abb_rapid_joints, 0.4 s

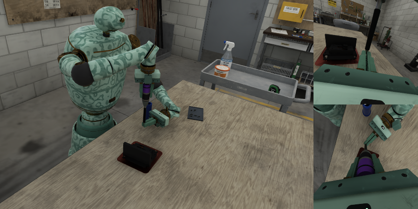R joints 118 34 -85 102 149 -125 -18, 495 -140 257, 0 0 -100, 75 66 0, 35. L joints 53 4 -48 65 141 -77 113, 497 -132 82, -26 -96 -1, -97 26 0, 3. Torso joints 217. Base. Camera 1030 -970 784, -43 75 -50, 84 53 9
T_ROB_R: MoveAbsJ [118.4,34.3,-84.6,102.1,148.7,-125.4,-17.9], vmax, fine, tool0;
T_ROB_R: g_MoveTo 35.3;
T_ROB_L: MoveAbsJ [53.4,4.1,-48.2,64.6,141.4,-77.1,113.1], vmax, fine, tool0;
T_ROB_L: g_MoveTo 2.8;
Set_torso [216.7];
Set_base [0.0,0.0,0.0];

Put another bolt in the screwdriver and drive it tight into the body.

T_ROB_R: MoveAbsJ [118.5,34.2,-84.6,102.1,148.6,-125.4,-17.7], vmax, fine, tool0;
T_ROB_R: g_MoveTo 25.3;
T_ROB_L: MoveAbsJ [58.7,8.3,-54.4,72.0,131.8,-72.0,123.5], vmax, fine, tool0;
T_ROB_L: g_MoveTo 0.4;
Set_base [-0.1,0.0,0.0];
